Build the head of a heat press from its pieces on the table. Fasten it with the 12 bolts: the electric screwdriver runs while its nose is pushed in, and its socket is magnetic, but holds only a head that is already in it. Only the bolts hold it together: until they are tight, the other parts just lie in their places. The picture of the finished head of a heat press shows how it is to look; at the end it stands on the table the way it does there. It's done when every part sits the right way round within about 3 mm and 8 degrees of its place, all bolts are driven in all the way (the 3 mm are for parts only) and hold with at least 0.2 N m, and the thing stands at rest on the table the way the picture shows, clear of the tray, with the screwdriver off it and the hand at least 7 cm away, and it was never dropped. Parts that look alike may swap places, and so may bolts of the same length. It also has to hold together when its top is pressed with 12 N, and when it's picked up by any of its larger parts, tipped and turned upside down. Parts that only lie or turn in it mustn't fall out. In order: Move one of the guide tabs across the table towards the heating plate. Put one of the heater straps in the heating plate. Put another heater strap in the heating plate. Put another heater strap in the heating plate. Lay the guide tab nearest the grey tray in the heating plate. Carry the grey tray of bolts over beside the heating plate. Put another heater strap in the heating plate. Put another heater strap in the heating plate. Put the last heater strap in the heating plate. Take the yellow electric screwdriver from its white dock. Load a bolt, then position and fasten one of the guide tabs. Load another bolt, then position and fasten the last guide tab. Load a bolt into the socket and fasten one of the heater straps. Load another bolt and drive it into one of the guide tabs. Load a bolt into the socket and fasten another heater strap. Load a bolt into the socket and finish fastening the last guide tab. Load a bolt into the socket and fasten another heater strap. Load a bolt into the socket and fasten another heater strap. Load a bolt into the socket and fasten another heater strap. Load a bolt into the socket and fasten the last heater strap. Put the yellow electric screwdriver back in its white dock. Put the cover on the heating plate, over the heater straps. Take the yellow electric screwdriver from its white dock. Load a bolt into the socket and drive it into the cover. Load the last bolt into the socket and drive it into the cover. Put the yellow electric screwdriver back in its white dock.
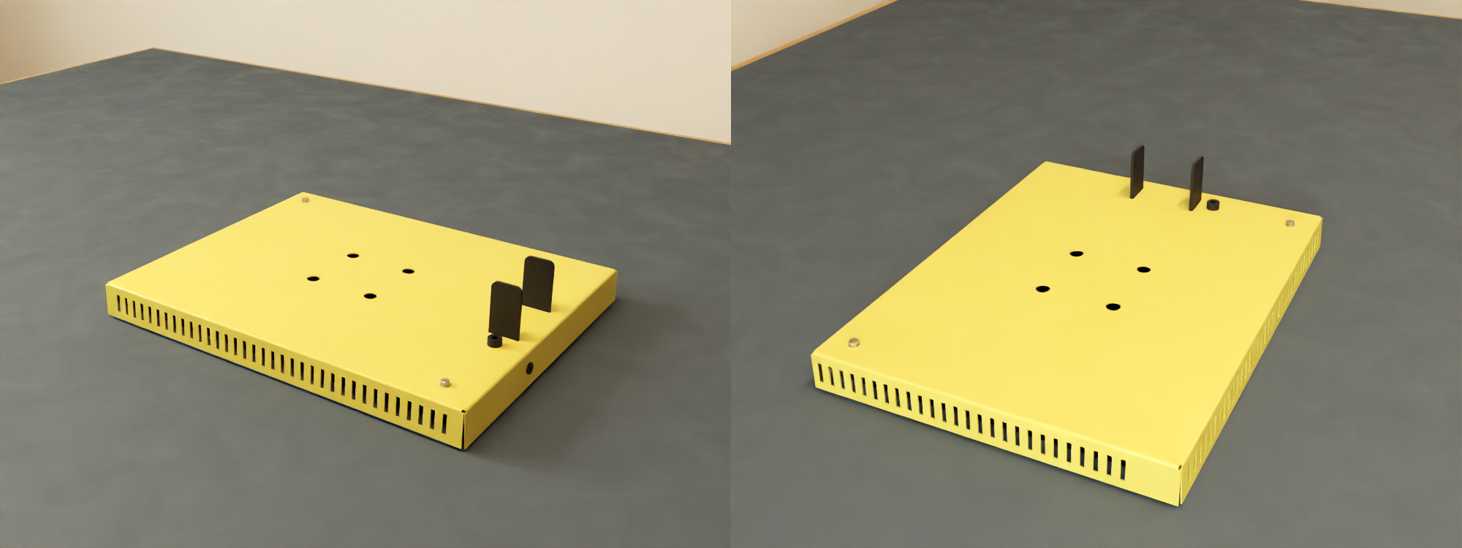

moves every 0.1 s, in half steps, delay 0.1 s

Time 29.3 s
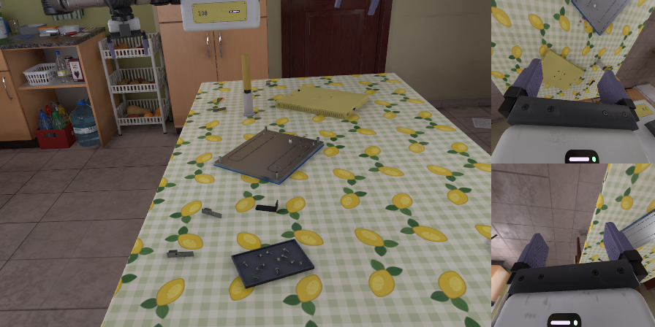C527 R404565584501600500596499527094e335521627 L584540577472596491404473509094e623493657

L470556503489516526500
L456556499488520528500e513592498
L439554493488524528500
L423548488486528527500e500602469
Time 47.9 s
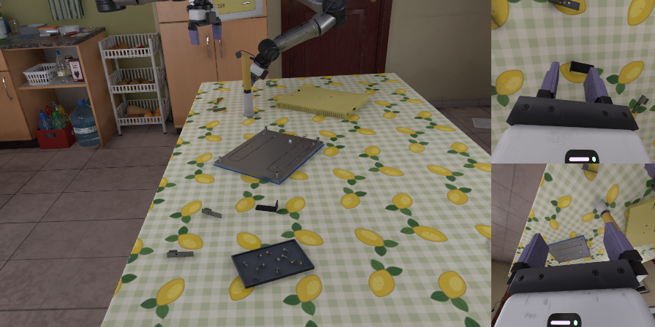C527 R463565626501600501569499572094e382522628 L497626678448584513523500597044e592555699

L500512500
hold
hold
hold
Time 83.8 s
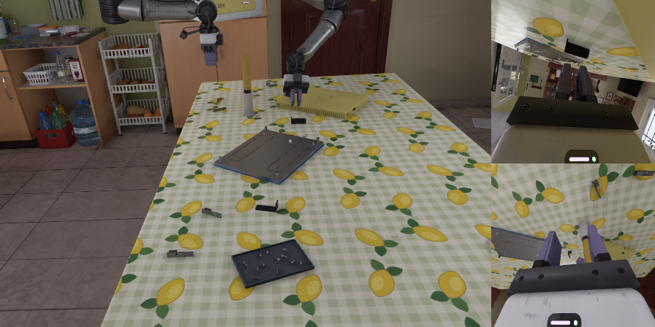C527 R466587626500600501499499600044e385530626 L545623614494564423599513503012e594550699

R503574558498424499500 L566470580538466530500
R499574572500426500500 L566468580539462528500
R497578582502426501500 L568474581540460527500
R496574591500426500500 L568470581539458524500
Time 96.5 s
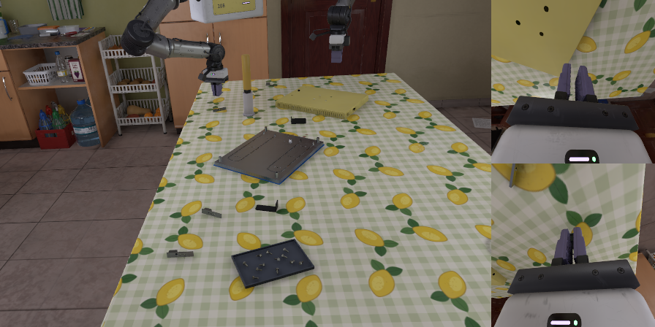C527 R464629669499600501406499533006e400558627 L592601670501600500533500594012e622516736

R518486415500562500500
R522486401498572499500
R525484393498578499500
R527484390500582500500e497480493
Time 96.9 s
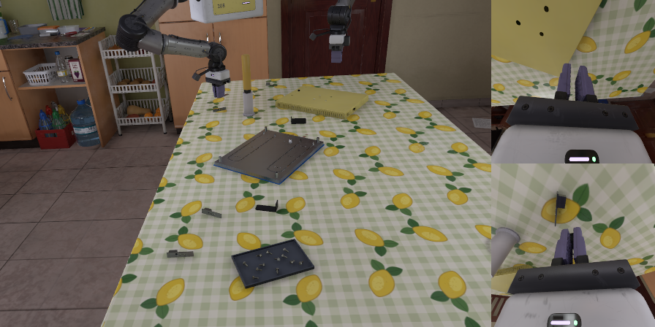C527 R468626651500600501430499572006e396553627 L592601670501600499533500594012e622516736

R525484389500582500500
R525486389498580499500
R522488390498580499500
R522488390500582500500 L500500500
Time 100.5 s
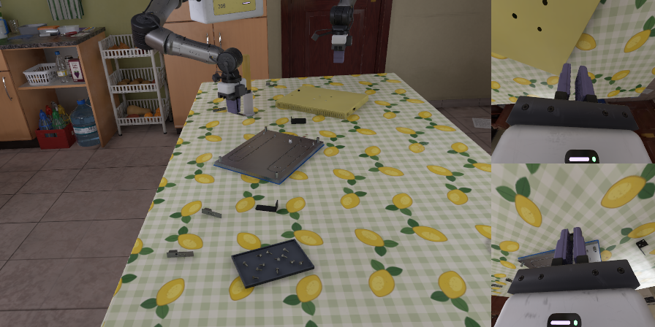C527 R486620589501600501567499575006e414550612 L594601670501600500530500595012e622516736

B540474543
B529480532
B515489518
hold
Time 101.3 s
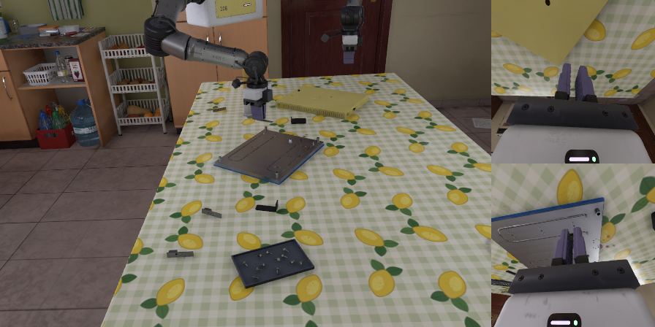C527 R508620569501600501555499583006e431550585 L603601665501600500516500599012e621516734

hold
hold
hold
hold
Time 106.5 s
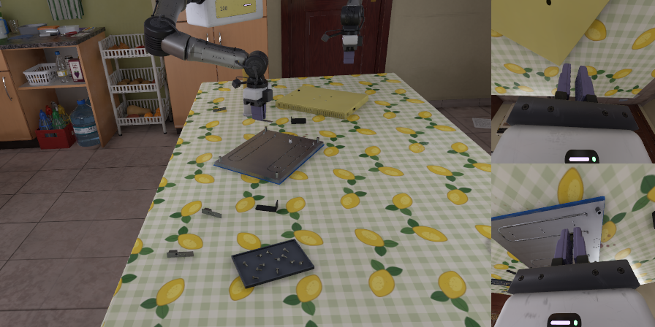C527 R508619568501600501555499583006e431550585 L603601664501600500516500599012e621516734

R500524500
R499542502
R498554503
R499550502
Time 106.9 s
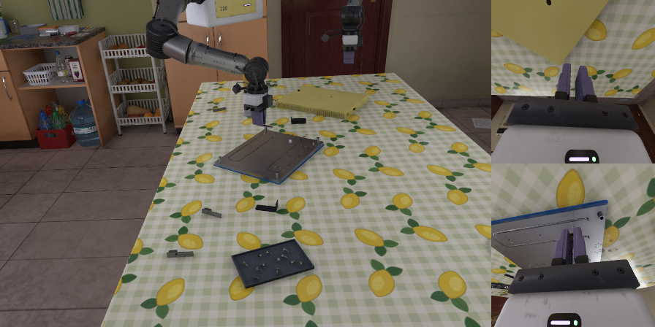C527 R508626568501600501555499583006e432553585 L603601664501600500516500599012e621516734

R498536499
R498522499
R498512499
hold
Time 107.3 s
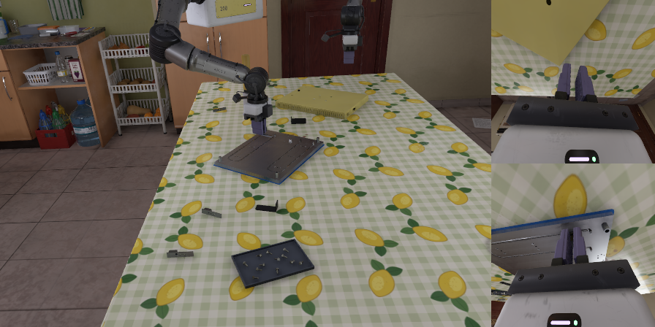C527 R507633568501600501555499583006e433557587 L603601664501600500516500599012e621516734

R500502500
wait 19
R500502500
R500504500
R500506500
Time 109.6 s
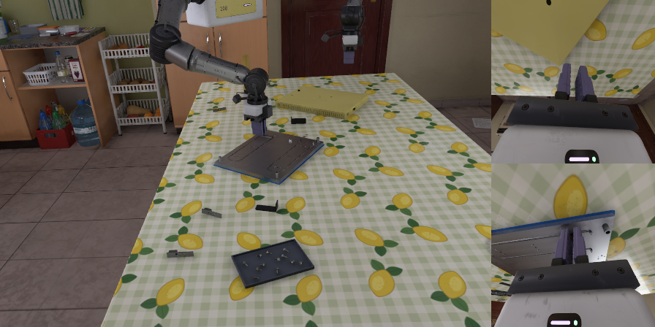C527 R507633568501600501555499583006e433557587 L603601664501600500516500599012e621516734

R500508500
R500508500
R500506500
R500504500
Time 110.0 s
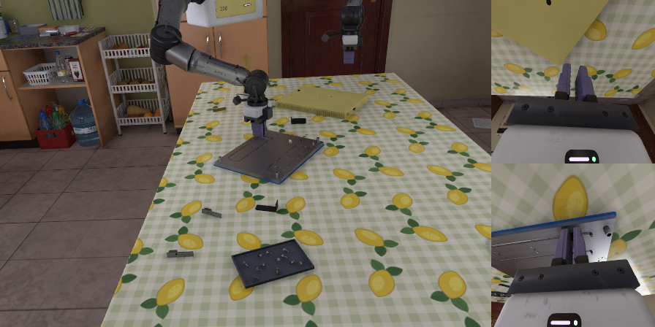C527 R507635568501600501555499583006e434558587 L603601664501600500516500599012e621516734

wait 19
R500502500500500500514
R500502500500500500511
hold
hold
hold
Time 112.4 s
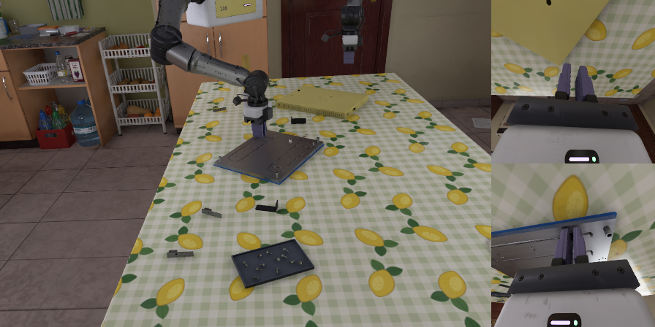C527 R507635568501600501555499583011e434558587 L603601664501600500516500599012e621516734

hold
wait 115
R500494500 L495502501
R501488498 L489502503
R499476497 L474506505500502500532
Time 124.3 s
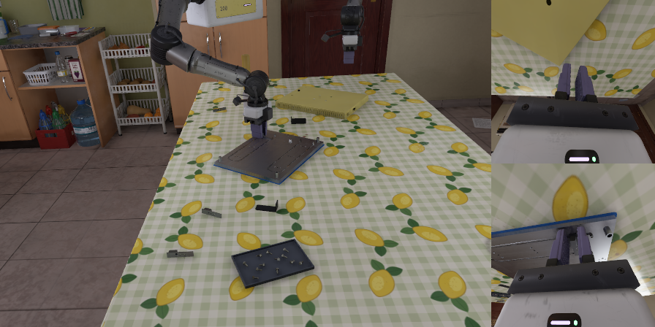C527 R507635568501600501555499583017e434558587 L602601664501600500516500599012e621516734

R497464498 L457512509
R496454500 L437520516
R494452506e485472491 L421526522500502500500
R493446512 L410528525
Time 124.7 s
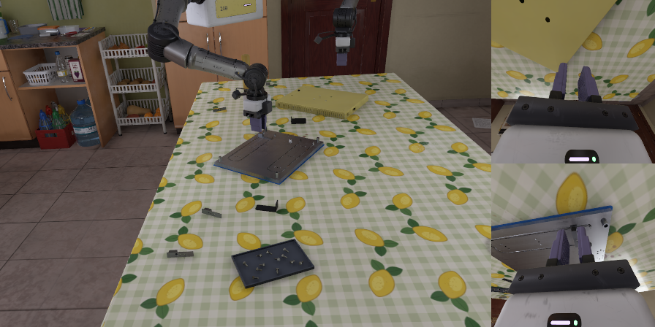C527 R507628568501600500555499583017e432555586 L594603666501600500517500599027e621518733

R491434515 L403528525500504500500
R486416519 L401530524
R482402522 L402530523500504500500e489528449
R478394524 L402530523
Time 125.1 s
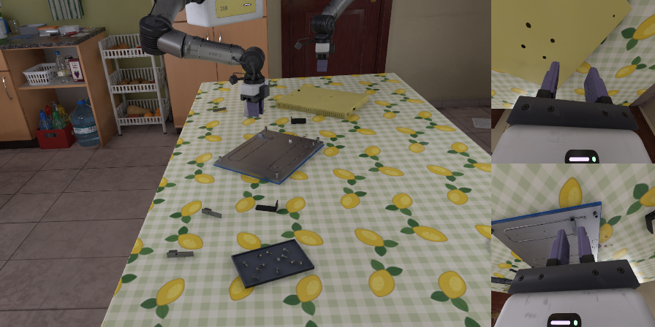C527 R505614571501600500555499583017e427548584 L574609671502600499519500598044e620523726

R477392526e465448493 L401530520502504501500
R476392528 L401530520
R475394529 L399530521499504502500
R479406527 L398530525
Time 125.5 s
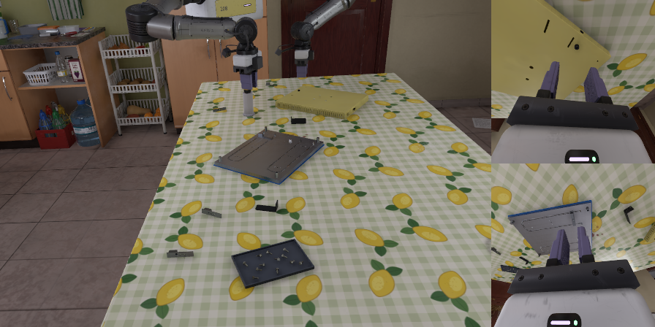C527 R501595576501600500555499583017e419538583 L557615675501600500521500598044e616531713

R482420522 L402530527500502500500
R488440516 L414528525500502500500
R491460511 L431522521500504500500
R496480507 L450516517
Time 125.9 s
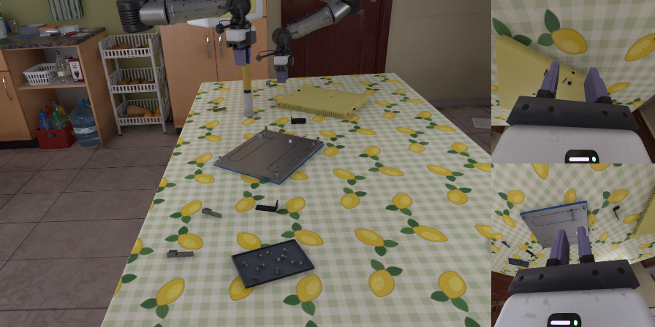C527 R497576581501600500555499583017e415531583 L536621680501600499523500597044e607545700

L468508511
L482504506
hold
R502500501
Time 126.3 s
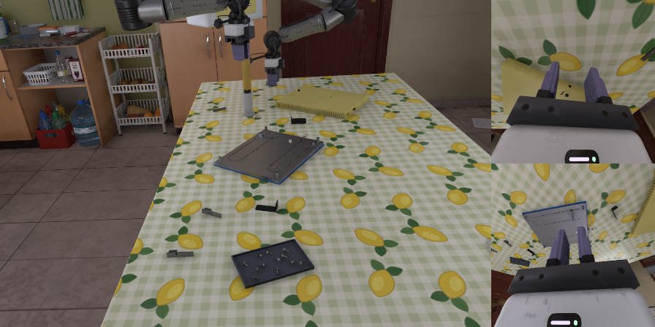C527 R496572582501600501555499583017e414531583 L526624683501600499524500597044e602551696

hold
L500500500
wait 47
B497502498
B490509493
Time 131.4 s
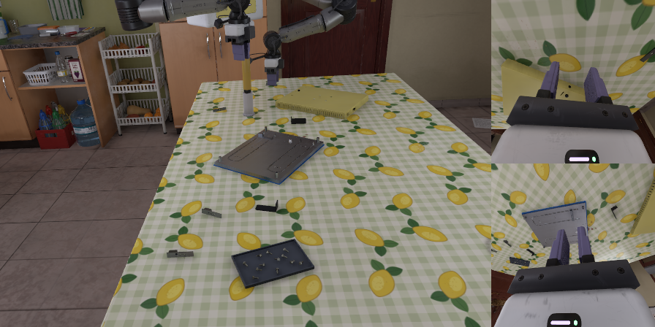C527 R496572582501600501555499583017e414531583 L526624683501600499524500597044e602551696

R499500502 B479518486
B467526480
B457532474
B451535471
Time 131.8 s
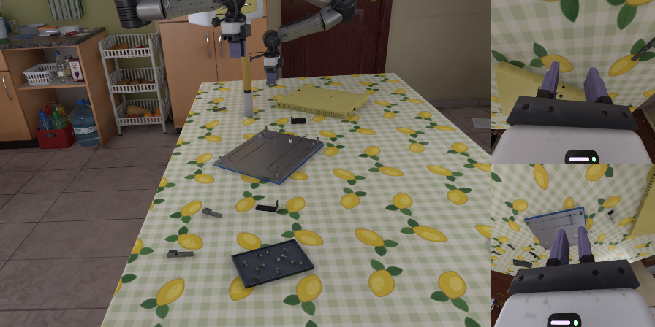C527 R491572591501600500558499581017e410530595 L525624691501600499528500596044e601551701

B449536469
B450535470
B454530472
B461524477
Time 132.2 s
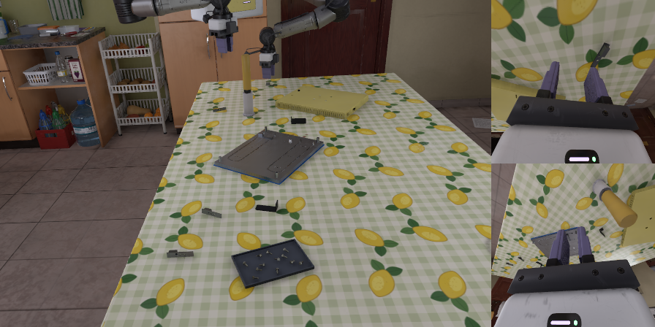C527 R479572616501600501565499576017e399530627 L522624713501600499536500593044e599551716

B471517483
B483509490
hold
hold
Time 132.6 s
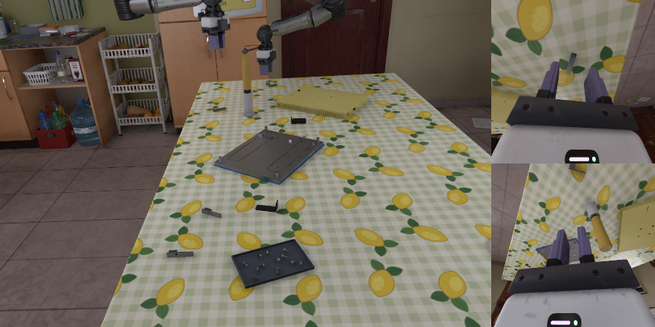C527 R472572632501600501569499573017e392530647 L520624726501600499541500591044e597551725

hold
hold
hold
hold
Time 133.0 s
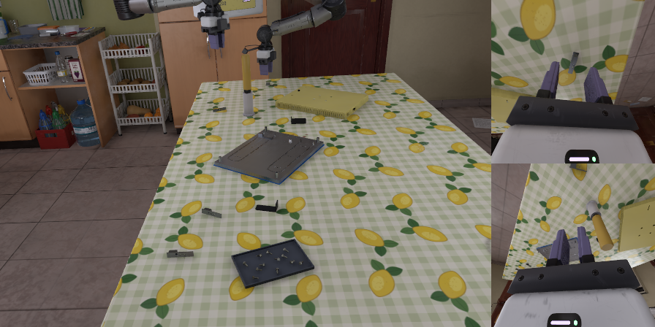C527 R472572631501600500569499572017e392530646 L520624725501600499541500591044e597551724

hold
hold
hold
hold
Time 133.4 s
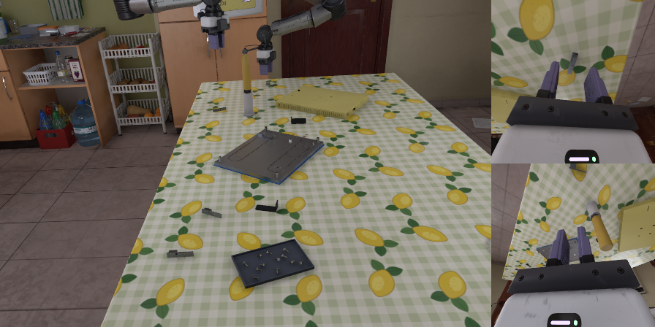C527 R472572631501600500569499572017e392530646 L520624726501600499541500591044e597551725

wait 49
L500500500500500500477
L500506500
L500516500500502500500
L500534500502506501500
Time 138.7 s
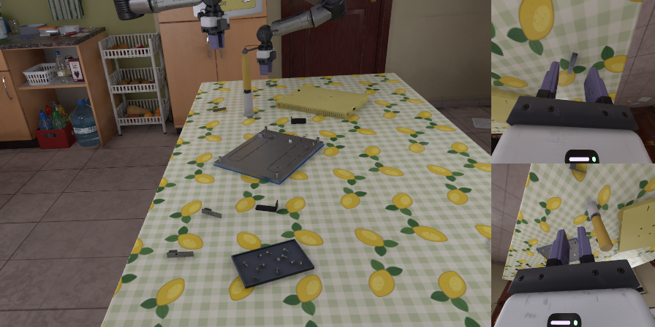C527 R472572631501600500569499572017e392530646 L520624726501600499541500591044e596551725

L500550500502508501500
L499552502501508498500
L499546502501506498500
L498532499
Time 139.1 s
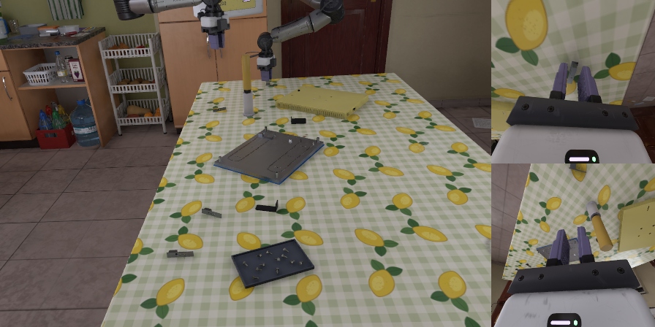C527 R472572631501600500569499572017e392530646 L520633726501600500545499589021e595556725

L500518500
L502506501
hold
hold
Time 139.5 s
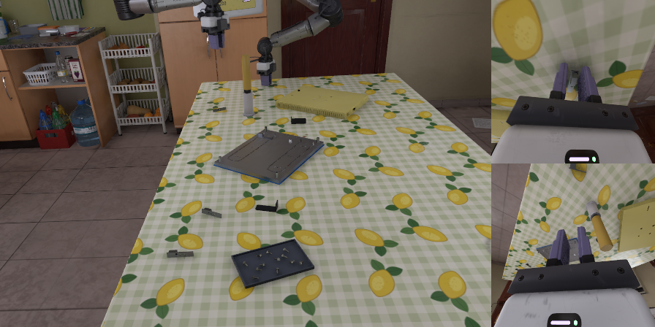C527 R472572631501600500569499572017e392530646 L519638726501600500546499589021e594559726

L500500500500500500479
hold
hold
hold
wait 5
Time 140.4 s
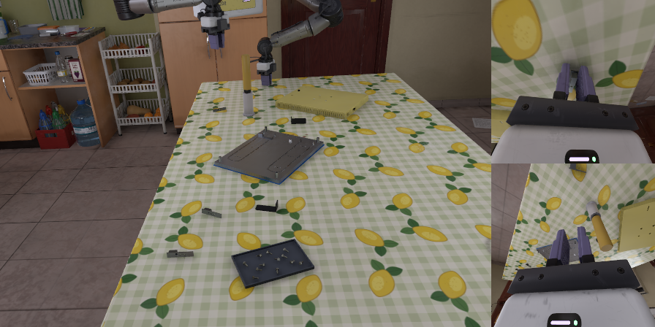C527 R472572631501600500569499572017e392530646 L520638726501600500546499589011e594559726

hold
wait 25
L498500499
L498494499
L499484497
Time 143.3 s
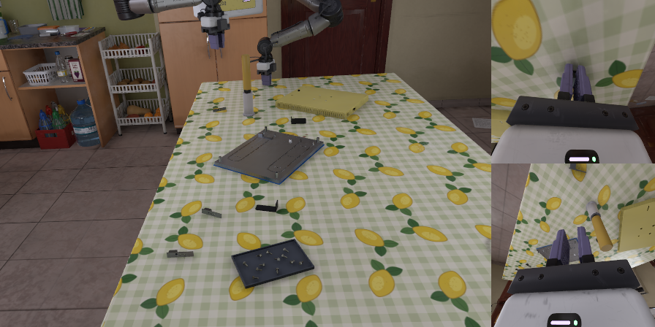C527 R472572631501600500569499572017e392530646 L520638726502600500546499589007e594559726

L502468497
L507460492
L512464479500498500500
L522472464500494500500
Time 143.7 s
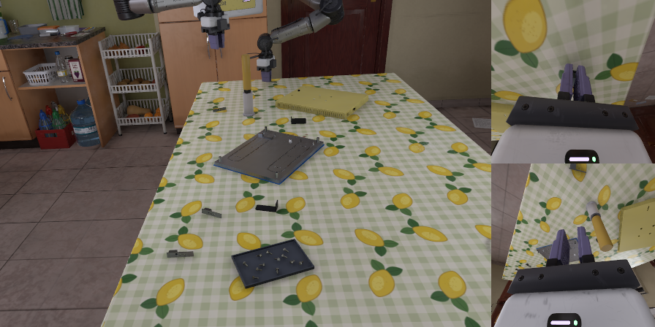C527 R472572631501600500569499572017e392530646 L520632725501600500546499589007e595555725

L532482442500492500500
L545488426500490500500
L553488415499488502500
L559486410499486502500e522456506
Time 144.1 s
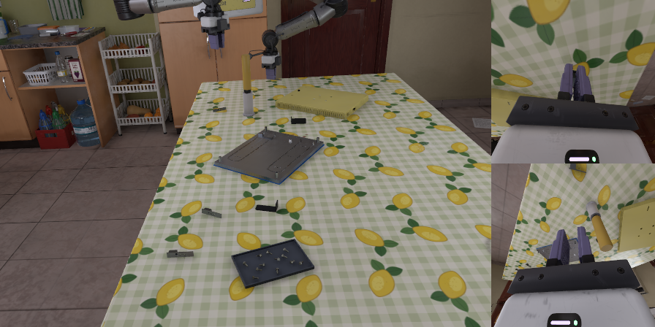C527 R472572631501600500569499572017e392530646 L526628714501600501542499591007e599547726

L561488406498486499500
L561488403498486499500
L561484403500486500500
L561484403500486500500
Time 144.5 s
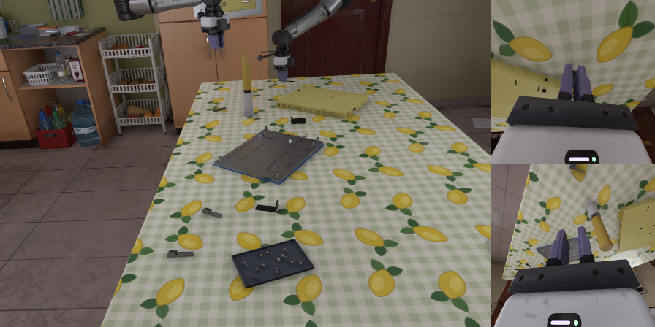C527 R472572631501600500569499572017e392531646 L539625695501600500532500595007e603540727

L563486403498486499500e495482492
L563490403498486499500
L561490403497486501500
L560492405500486500500
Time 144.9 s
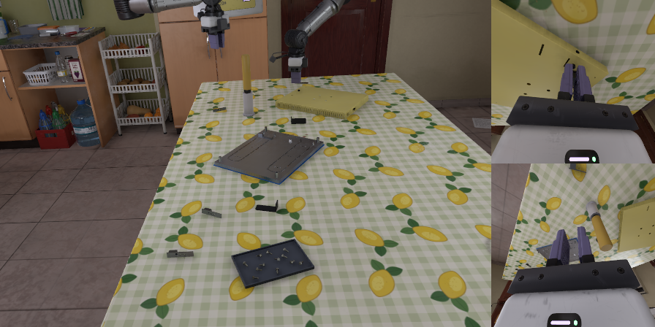C527 R472572631501600500569499572017e392530646 L552622675501600500522500597007e602536725

L561490406498486499500e474502473
L558492409498486499500
L550492421498488499500
L542494439500492500500
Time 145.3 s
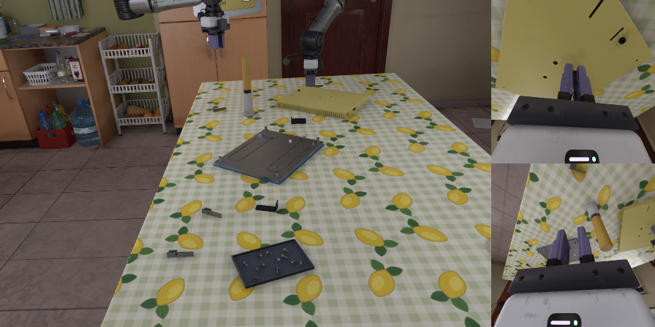C527 R472572631501600500569499572017e392530646 L565620655500600500512500599007e597537720

L528496458500494500500
L516498474498496499500
hold
L502500497
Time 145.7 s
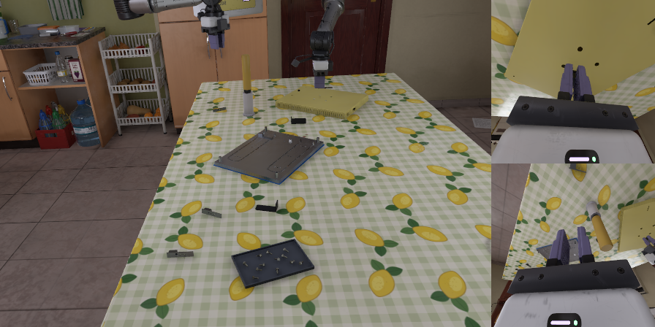C527 R472572631501600500569499572017e392530646 L571619645500600500507500600007e593539717

hold
hold
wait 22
B501500499
B506497492
